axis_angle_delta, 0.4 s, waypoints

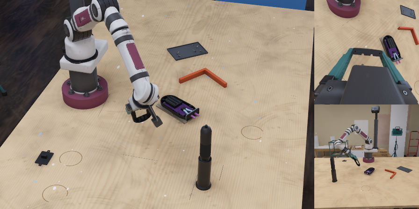R 272 -176 133, -28 64 -72, 78 58 22, 73. Camera 686 -1460 1160, -21 77 -60, 96 26 -1

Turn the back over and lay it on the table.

position: 1.2 1.7 -3.9; rotation: 0.26 0.54 -0.80 29.3; gripper: 6.3
